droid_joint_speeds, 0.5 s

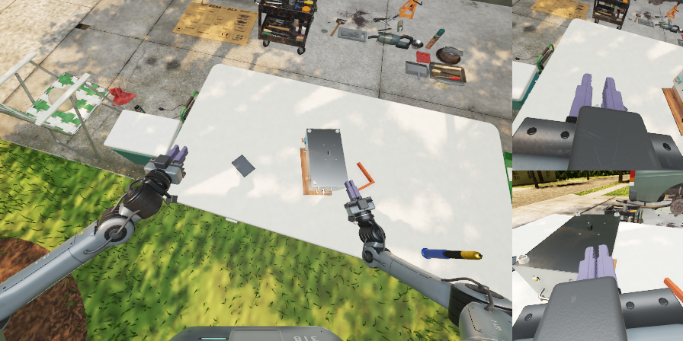R joints 8 50 -76 67 63 15 64, 460 -390 975, 97 23 -3, 23 -97 12, 6. L joints 2 63 -37 129 12 -42 54, 506 247 1187, 89 -16 -42, -18 -98 0, 18. Torso joints 650. Base. Head 0 69. Camera 216 0 1758, 36 0 -93, 0 -100 0

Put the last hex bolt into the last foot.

[0.01, 0.00, 0.00, 0.00, -0.01, 0.00, -0.01, 1.00, 0.00, 0.00, 0.00, 0.00, 0.00, 0.00, 0.00, 0.81, 0.000, 0.000, 0.000, 0.000, 0.00, 0.00]
